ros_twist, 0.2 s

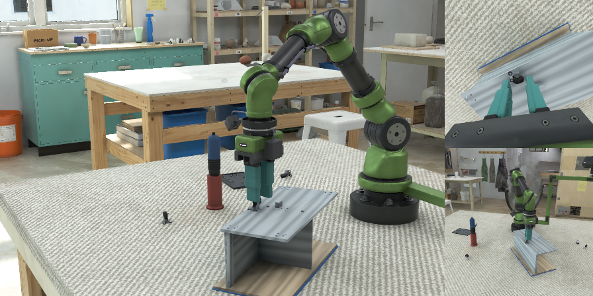R 442 116 159, 0 0 -100, -95 -32 0, 28. Camera 1087 1149 540, -46 -85 -23, -88 48 -2

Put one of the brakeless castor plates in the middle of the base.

twist: {linear: {x: -0.001, y: 0.002, z: -0.026}, angular: {x: 0.00, y: 0.00, z: 0.00}}
gripper: {position: 0.028}
